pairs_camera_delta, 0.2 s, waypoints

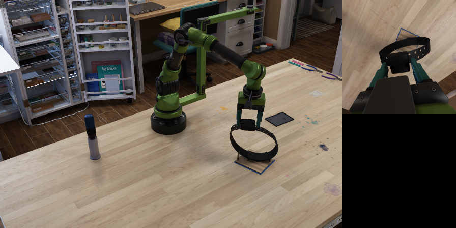R 295 31 1482, 0 83 56, 99 7 -11, 64. Camera 1757, -3 -86 -52

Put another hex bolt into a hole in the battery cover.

position x=+0 y=+0 z=+0 grip=+5
